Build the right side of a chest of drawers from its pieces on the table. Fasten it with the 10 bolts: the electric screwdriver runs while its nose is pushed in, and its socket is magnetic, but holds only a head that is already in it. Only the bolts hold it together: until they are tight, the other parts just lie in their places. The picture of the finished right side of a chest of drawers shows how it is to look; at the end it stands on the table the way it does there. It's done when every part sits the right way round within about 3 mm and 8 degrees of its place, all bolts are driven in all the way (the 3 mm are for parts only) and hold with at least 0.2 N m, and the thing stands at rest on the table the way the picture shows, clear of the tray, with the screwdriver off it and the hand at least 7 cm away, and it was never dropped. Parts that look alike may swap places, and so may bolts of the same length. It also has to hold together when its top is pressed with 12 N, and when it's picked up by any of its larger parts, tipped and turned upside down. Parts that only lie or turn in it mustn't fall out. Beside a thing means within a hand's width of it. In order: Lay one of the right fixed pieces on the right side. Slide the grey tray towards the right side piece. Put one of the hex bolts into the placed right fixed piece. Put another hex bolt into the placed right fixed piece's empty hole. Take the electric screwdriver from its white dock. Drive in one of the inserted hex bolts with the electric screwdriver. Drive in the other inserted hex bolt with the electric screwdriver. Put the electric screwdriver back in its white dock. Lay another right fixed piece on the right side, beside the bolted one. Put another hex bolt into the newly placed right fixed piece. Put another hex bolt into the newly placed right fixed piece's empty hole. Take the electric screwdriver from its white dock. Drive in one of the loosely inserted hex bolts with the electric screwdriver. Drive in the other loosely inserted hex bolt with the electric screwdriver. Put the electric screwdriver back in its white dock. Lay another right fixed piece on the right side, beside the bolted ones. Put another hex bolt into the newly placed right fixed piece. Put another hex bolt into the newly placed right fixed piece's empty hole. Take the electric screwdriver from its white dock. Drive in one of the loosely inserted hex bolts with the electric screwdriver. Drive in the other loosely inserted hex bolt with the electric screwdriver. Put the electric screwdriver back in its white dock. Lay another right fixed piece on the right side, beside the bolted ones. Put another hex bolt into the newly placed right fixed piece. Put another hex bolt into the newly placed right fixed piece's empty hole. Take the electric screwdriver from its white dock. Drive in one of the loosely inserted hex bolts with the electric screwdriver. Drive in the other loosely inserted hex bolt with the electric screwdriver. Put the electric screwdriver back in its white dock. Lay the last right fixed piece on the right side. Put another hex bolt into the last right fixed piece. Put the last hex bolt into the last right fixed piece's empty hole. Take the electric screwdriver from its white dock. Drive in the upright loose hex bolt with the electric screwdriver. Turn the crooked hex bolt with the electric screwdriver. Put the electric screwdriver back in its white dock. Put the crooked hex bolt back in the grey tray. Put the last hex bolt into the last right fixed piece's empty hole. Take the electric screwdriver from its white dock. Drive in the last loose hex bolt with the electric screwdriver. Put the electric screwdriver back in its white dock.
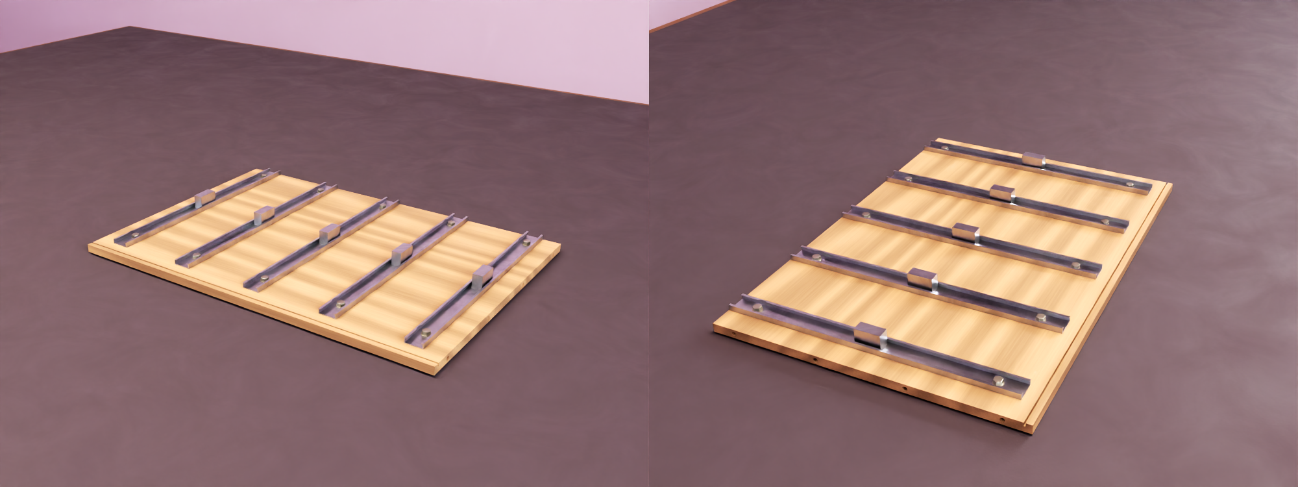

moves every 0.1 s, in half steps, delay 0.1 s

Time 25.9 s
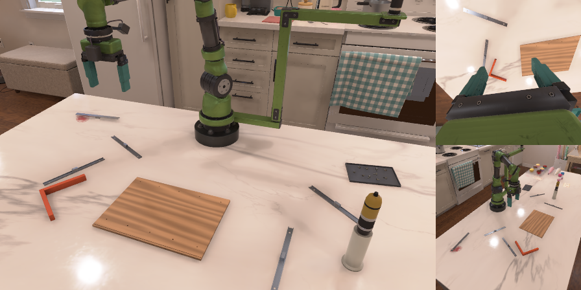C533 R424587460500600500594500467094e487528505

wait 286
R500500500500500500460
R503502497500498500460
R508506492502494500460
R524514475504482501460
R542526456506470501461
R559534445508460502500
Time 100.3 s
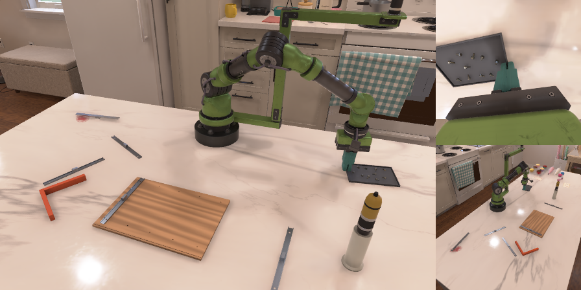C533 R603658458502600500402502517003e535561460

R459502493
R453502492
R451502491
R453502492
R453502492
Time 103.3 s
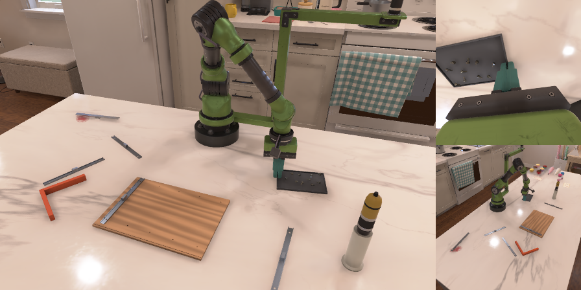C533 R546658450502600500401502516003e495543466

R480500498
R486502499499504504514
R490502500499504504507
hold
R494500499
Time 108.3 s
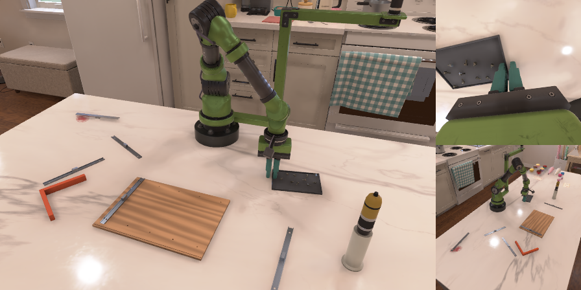C533 R542658449500600500402500518010e493542467

hold
hold
hold
hold
hold
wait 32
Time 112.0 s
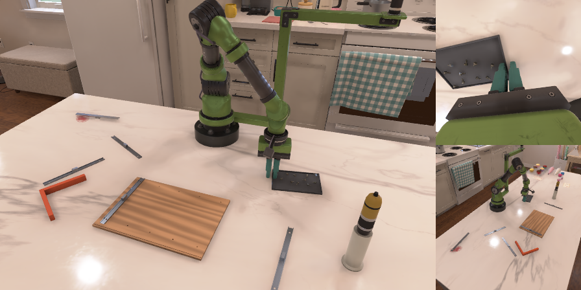C533 R542658449500600500402500518010e493542467

hold
hold
hold
hold
hold
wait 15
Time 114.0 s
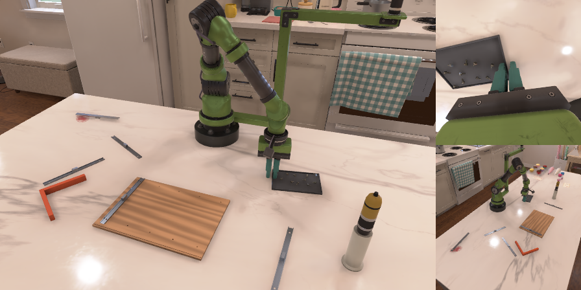C533 R542658449500600500402500518010e493542467

hold
hold
hold
hold
hold
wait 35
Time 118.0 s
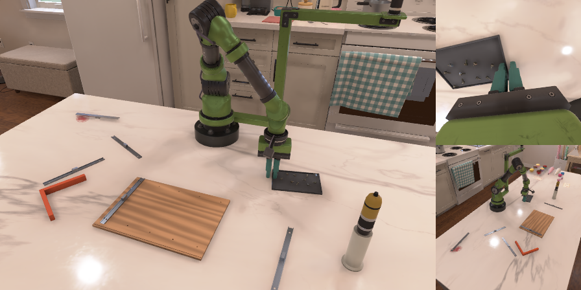C533 R542658449500600500402500518010e493542467

hold
hold
hold
hold
hold
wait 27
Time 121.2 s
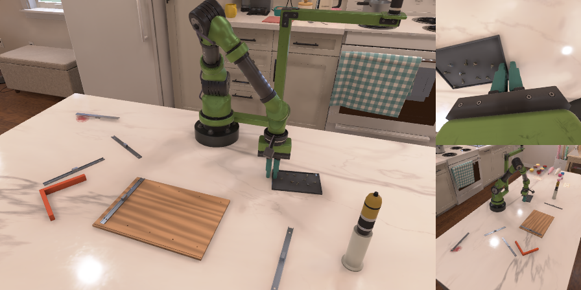C533 R542658449500600500402500518010e493542467

hold
hold
hold
hold
hold
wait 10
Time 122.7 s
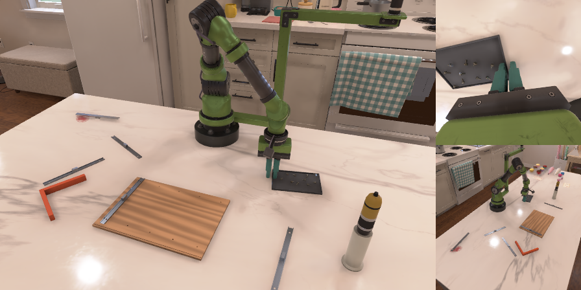C533 R542658449500600500402500518010e493542467

hold
hold
hold
hold
hold
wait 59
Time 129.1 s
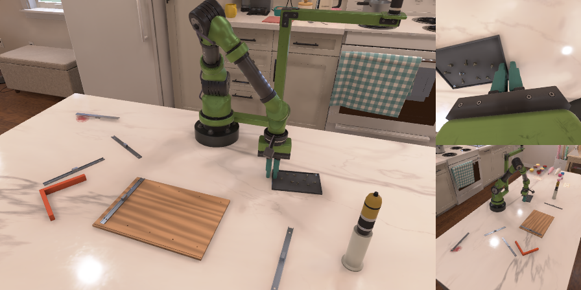C533 R542658449500600500402500518010e493542467

hold
hold
hold
hold
hold
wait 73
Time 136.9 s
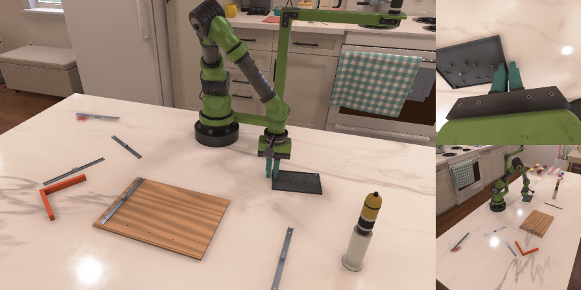C533 R542658449500600500402500518010e493542467

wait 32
R498496500
R501490496502506500504
R508482493502516500500
R520480492502532500500
R536484487504550501497
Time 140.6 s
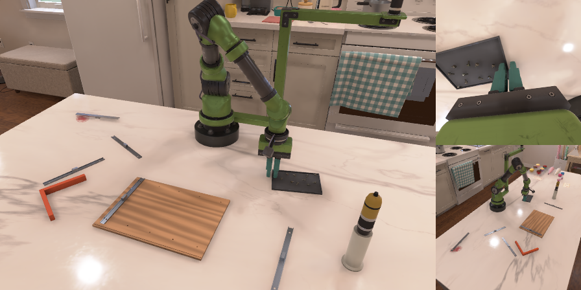C533 R542657449500600501402500522010e493542468

R545490483504562499500
R551494483502568498500
R549496482502568498500
R547496484501562496500
R536496487501548496500
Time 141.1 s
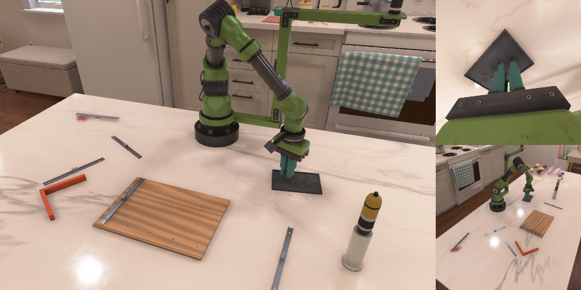C533 R554653444502600503430499572011e501543466

R522496493500528498500
R509498498500514500500
hold
R500500500
hold
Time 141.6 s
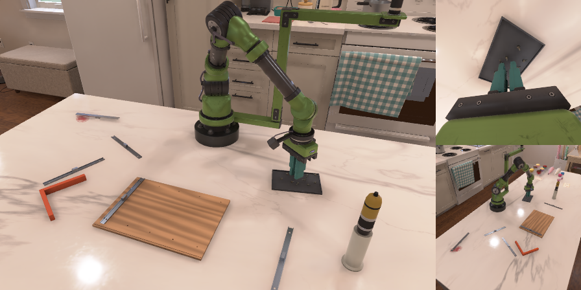C533 R559653443504600503451499587011e504544466

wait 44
R498500498
R493504494
R486508491
R474512486
R471516483
R478520487
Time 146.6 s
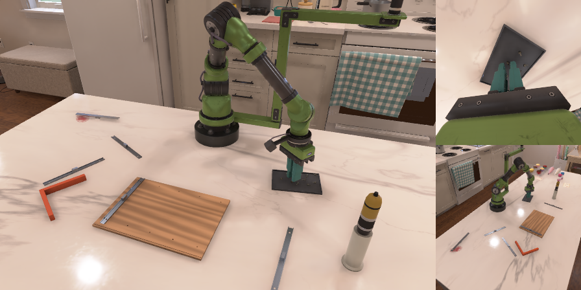C533 R556654441504600503451499587011e502544465

R489518494
R497512497
R500506500
hold
hold
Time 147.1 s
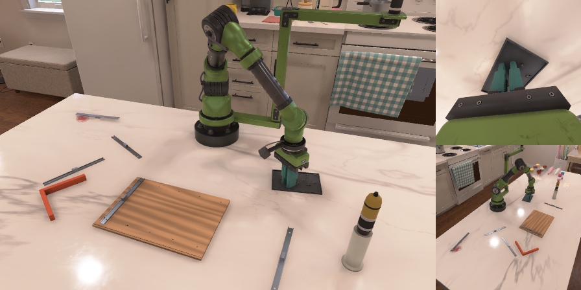C533 R553658439504600503451499587011e502546463

hold
hold
hold
hold
hold
hold
hold
hold
hold
hold
hold
hold
hold
hold
hold
hold
hold
hold
hold
hold
hold
hold
hold
hold
hold
hold
hold
hold
hold
hold
hold
hold
hold
hold
hold
hold
hold
hold
hold
hold
hold
hold
hold
hold
hold
hold
hold
hold
hold
hold
hold
hold
hold
hold
hold
hold
hold
R500500502
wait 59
R500500500500500498489
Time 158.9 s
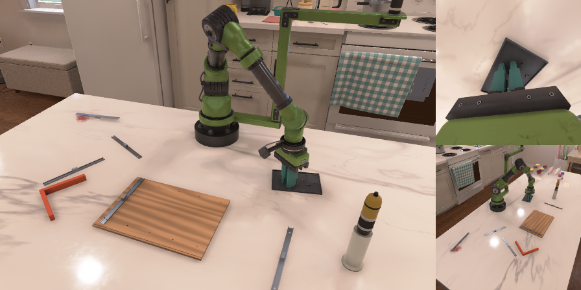C533 R553658439504600503451499587011e502546463

hold
R500500500500500500500
hold
R500500500
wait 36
R500494500
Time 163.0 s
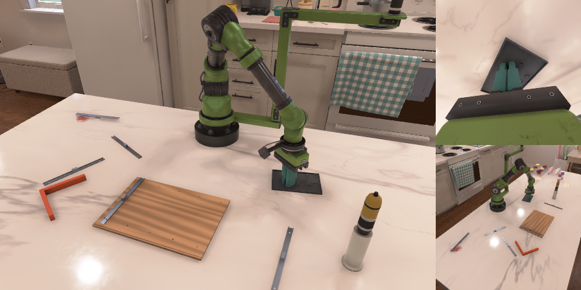C533 R553658439504600503451500587006e501546463

R495486497500502502500
R482476490501504506500
R464472478500508510500
R439472462500514518500
R415476449499518524500
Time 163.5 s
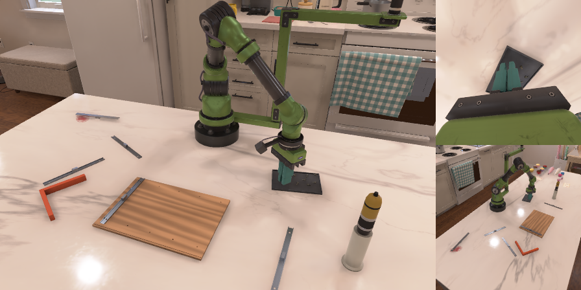C533 R547653436499600503455497589006e500543466

R401486446498522528500
R395496448499522531500
R394498452499522531500
R393498456499522533500
R392498460499520534500
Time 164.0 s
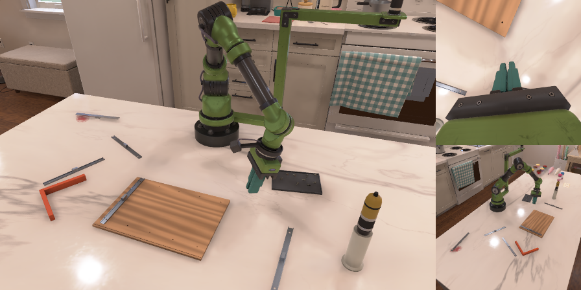C533 R520650422473596505476488596006e498543466

R389496465499520534500
R388496469499520534500e493518478
R388496471499518534500
R384496477499518534500
R383496481499518534500
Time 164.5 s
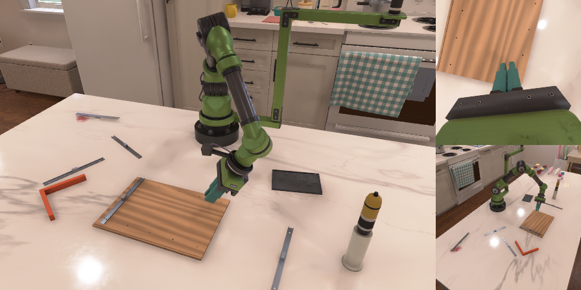C533 R490649413446583512499485599006e498548460

R385496485498518536500
R385496491498518536500
R384492495498516536500
R384490499500516537500
R385490503500516537500
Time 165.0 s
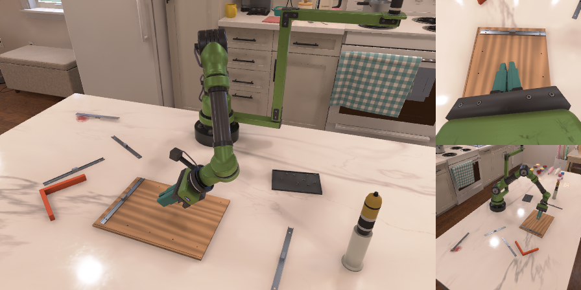C533 R458647410425562522520489597006e497556453

R386492506498514536500
R391492511498512536500
R407498514499512533500e481542475
R434510512499508524500
R461518508499504514500
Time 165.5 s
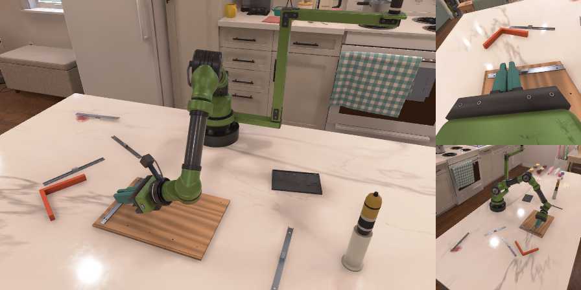C533 R430646413412536533534499594006e493567446

R485516505
R496510501
hold
hold
hold
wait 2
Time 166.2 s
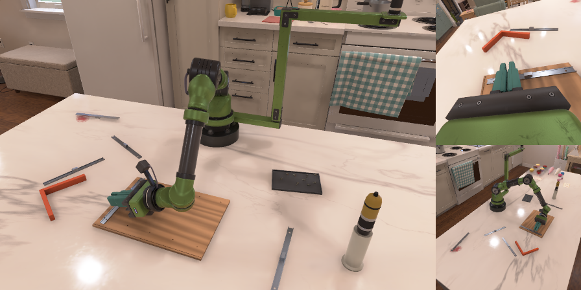C533 R427648413411532533535501594006e492571444

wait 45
R500502500
R497502493
R495502485
R491504476
R487506464
R485506464
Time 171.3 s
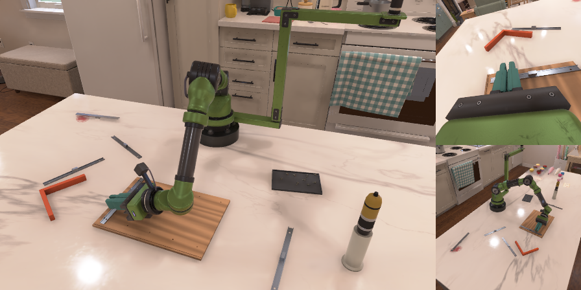C533 R426649410411532533535501594006e491574442

R488508469
R494508480502500500500
R498508491
hold
hold
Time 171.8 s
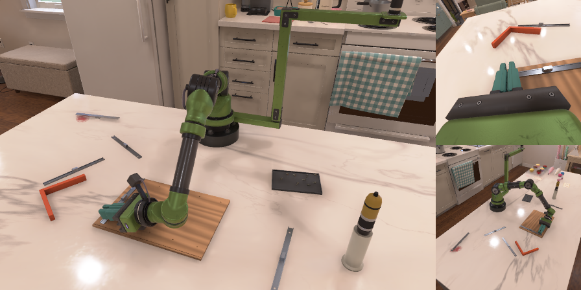C533 R423651404412532534536500593006e491581440

hold
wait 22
R498500498
hold
R498500500
hold
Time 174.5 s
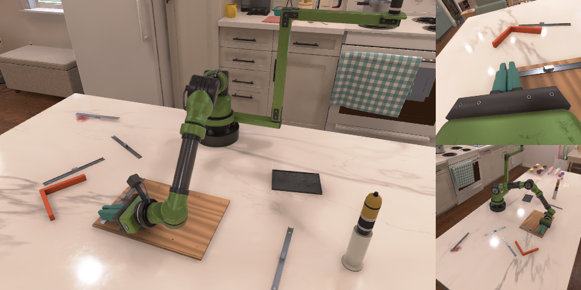C533 R423651403411532534536500593006e490581440

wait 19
R500504500
R500506500
R502506498
R502504498
R500504500
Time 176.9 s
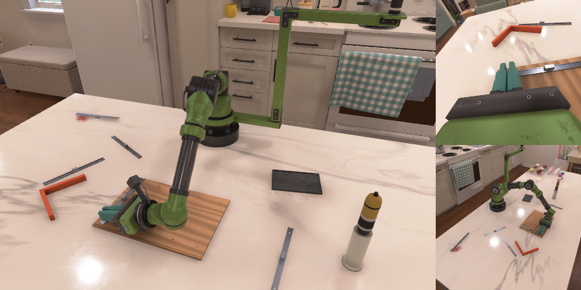C533 R423652403411532534536500593006e490582439

R500504500
hold
hold
R500502500
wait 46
R498502502
hold
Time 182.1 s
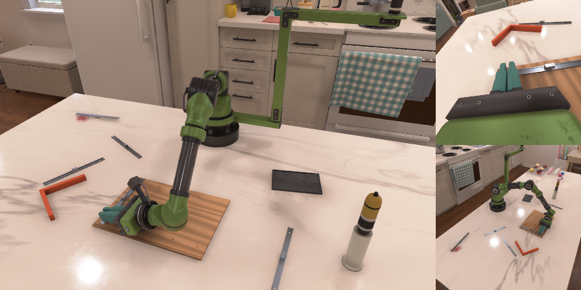C533 R423653403411532534536500593006e490582439

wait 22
R500502500500500500514
R500502500500500500504
hold
R500498500
R500494500
R500490500
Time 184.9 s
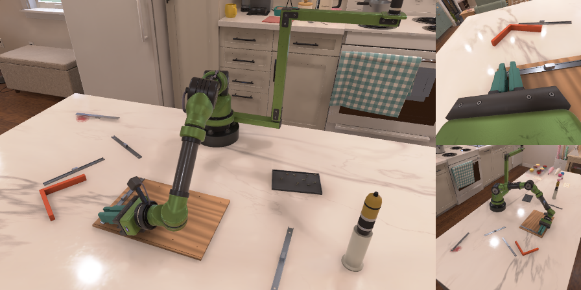C533 R423653404412532534536500593010e490582439

R500488500500500500513
R500488500
R500490502
R500494502
hold
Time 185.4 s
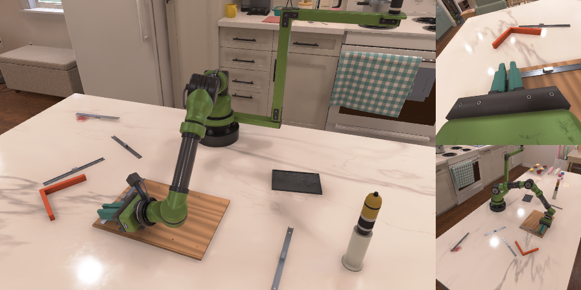C533 R423650404412532534536500593011e491580440

hold
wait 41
R502496498
R506494499500498498500
R523488499504496491500
R546486496508492481500
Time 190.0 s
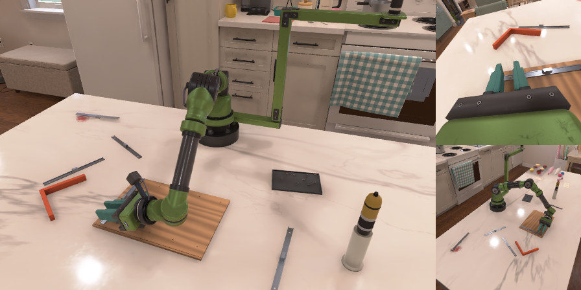C533 R423649404411532534535500594023e491579440

R575486496512488472500
R597492499518482463488e512442527
R608496503519478459500
R611496508519478459500
R610498510519474459500
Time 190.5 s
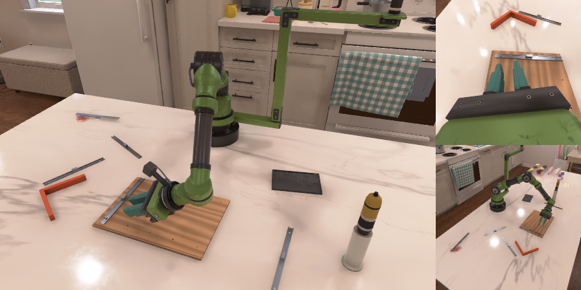C533 R444646403419552527519480596023e494565446

R610502512519472459500
R609504518519470461500
R607504524516468463500
R607504528516466463500
R608506530516464465500
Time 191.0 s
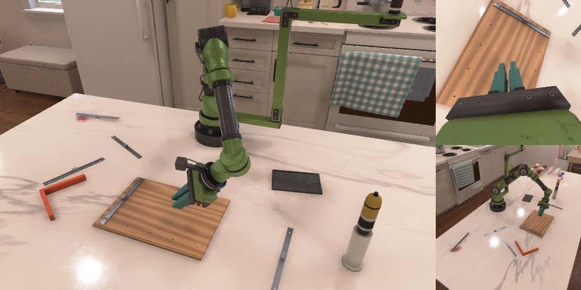C533 R474646408436575518482463591011e497553455

R607506534516464467500e494474527
R606504540514462466500
R603504543514458466500
R601504545513456468500
R600506547511456470500
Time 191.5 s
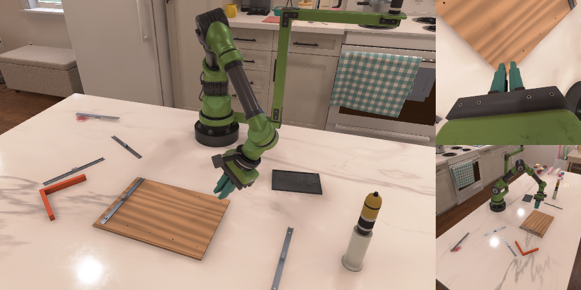C533 R503648418458590510439464571011e497546463

R599506551511454470500
R596506558510452472500
R593506563508452473500
R588504566508450475500
R583500568507448477500
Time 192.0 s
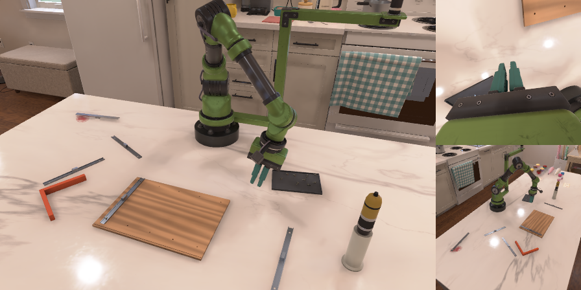C533 R527649431477597505410477537011e497542468

R581500571507446477500
R577500570507448479500
R561506558503458484500
R542514542503468488500
R525516526501482494500
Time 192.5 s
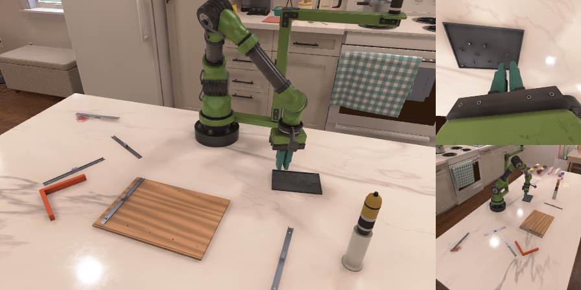C533 R550650450496600504401497486011e499540470

R510514510500494498500
hold
hold
R500500500
hold
hold
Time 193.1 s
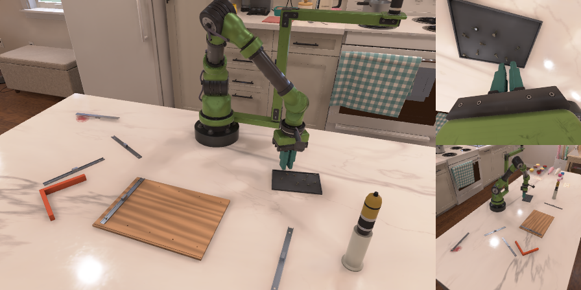C533 R553653454498600505402499478011e500542468

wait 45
R501502496
R503504488
R506508481500498500500
R508512471
R506516471500498500500
R506518483
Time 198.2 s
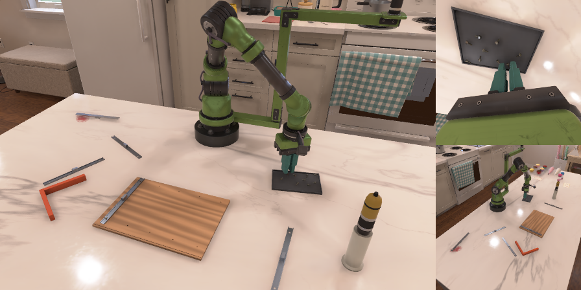C533 R554654450498600505403499477011e501544465

R504516493
R502510498
hold
hold
hold
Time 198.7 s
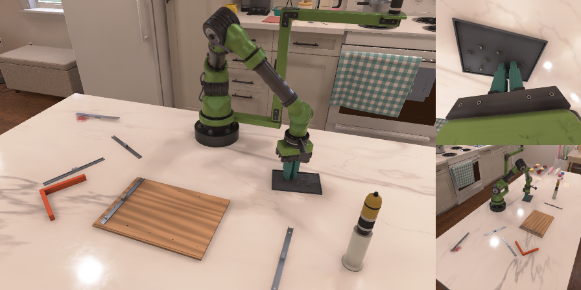C533 R555658447498600505403499477011e502547462

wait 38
R500502498
hold
hold
hold
hold
hold
hold
hold
hold
hold
hold
hold
hold
hold
hold
hold
hold
hold
hold
hold
hold
hold
hold
hold
hold
hold
hold
hold
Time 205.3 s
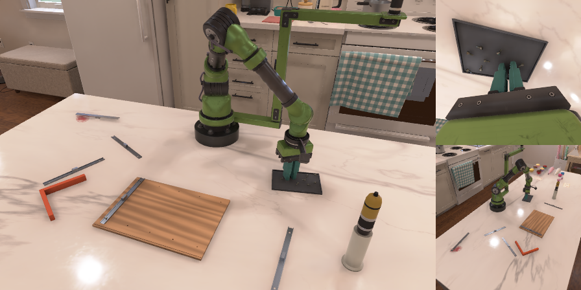C533 R555658447498600505403499477011e502547462

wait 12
R500500500500500498489
hold
hold
hold
hold
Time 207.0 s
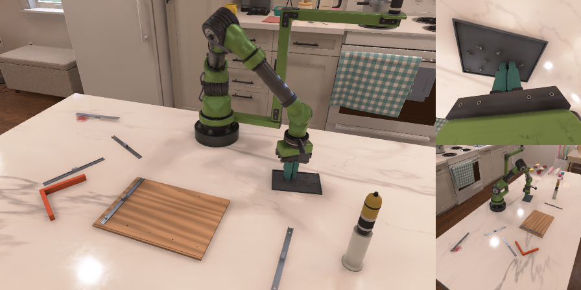C533 R555658447499600505403500477006e502547462

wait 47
R500498498
R498492498500502502500
R493480496502510502500
R485470495505522503500
R472470488509538506500
R460474485512554511500
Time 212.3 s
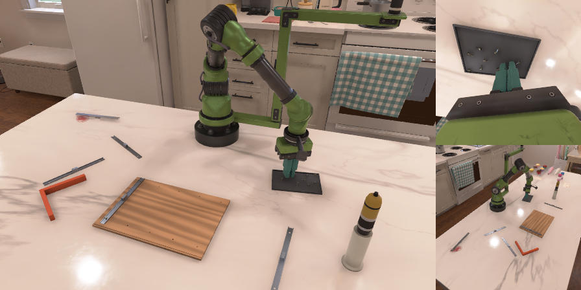C533 R554655446498600506402499482006e500545464

R454482484513564513500
R451490483515568514500
R449496483517570514500
R450498485517570514500
R450498487517568514500
